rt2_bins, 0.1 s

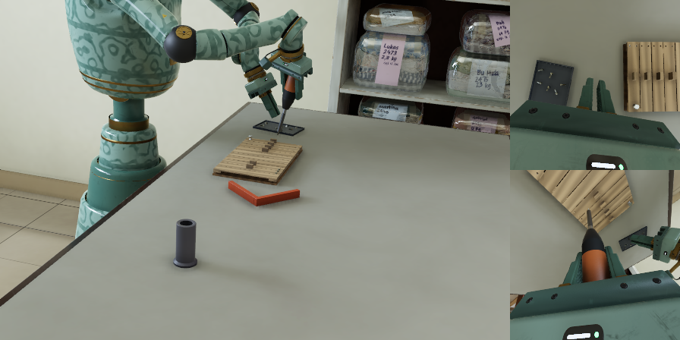R 534 -70 207, 1 42 -91, -89 42 18, 37. L 443 126 86, 52 -3 -85, -21 -97 -9, 9. Base. Camera 902 -1881 643, -23 91 -34, 96 27 6

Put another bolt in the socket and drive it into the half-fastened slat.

0 129 115 126 128 122 125 255 130 139 125 129 140 121 233 128 128 128
